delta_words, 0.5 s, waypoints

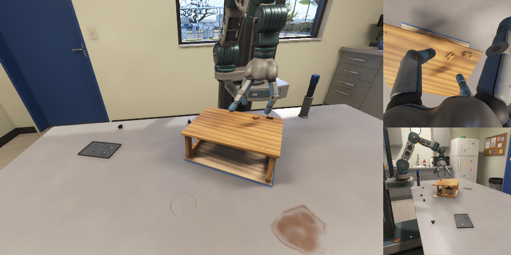R 225 252 586, 0 100 0, 56 0 -83, 78, tips 0 -49 163, 124 0 139, 0 48 164, -124 0 138. Base. Camera 448, -2 51 86, 100 4 0

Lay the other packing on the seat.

R right 0 open 82t500456494i500500500m500546493r500500500 B501500500
